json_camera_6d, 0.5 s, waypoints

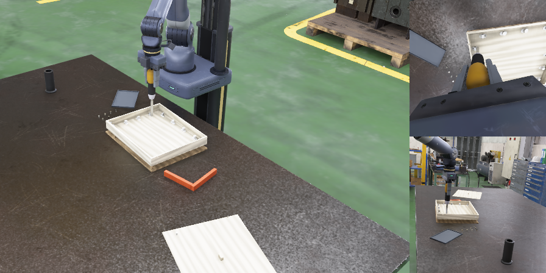R -206 -212 1959, -6 84 53, 76 39 -53, 36. Base. Camera 1062, 5 -84 -54
{"arm": {"position": [-0.206, -0.212, 1.959], "rotation": [0.651, -0.374, 0.660, 0.757, 0.385, -0.528], "gripper": 0.036}, "base": [0.000, 0.000, 0.000]}

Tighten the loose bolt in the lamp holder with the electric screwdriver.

{"arm": {"position": [-0.206, -0.210, 1.960], "rotation": [0.653, -0.373, 0.660, 0.756, 0.384, -0.531], "gripper": 0.000}, "base": [0.000, 0.000, 0.000]}
